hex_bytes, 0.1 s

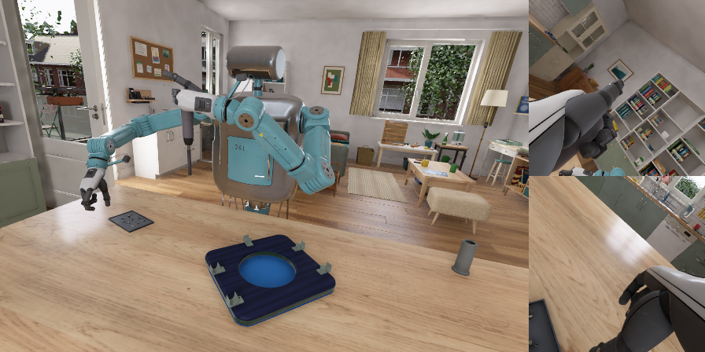R -543 413 816, 13 99 -1, -7 -1 -100, 41, tips 15 4 125, 16 77 109, 6 43 74. L -240 18 748, -67 -9 74, 74 3 67, 0, tips 66 -95 79, 22 -34 71, 5 -30 66. Base. Camera 497, 2 30 95, 100 -7 0

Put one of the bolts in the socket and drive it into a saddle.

80773B88980D86977CA5E8008327BF8077DC7FD800800800800800800800800800FFF800800800800800800800800800800800800
